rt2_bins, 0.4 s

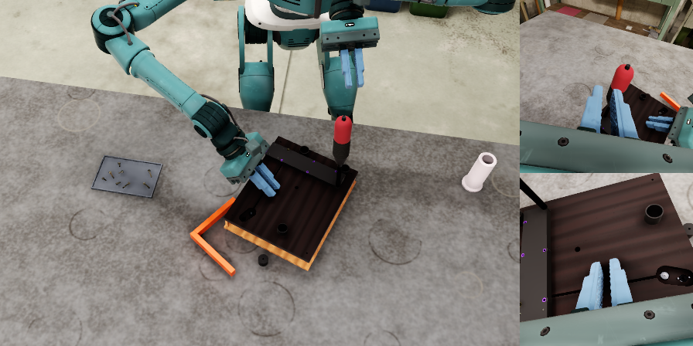R 555 -150 826, 41 57 -71, 82 -57 1, 11. L 463 18 1056, 91 0 -41, -4 -100 -9, 12. Base. Camera 1154 -239 1830, -54 6 -84, 10 100 0

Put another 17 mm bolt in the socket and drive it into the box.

0 128 128 128 128 128 128 229 144 111 120 128 128 125 125 128 128 128
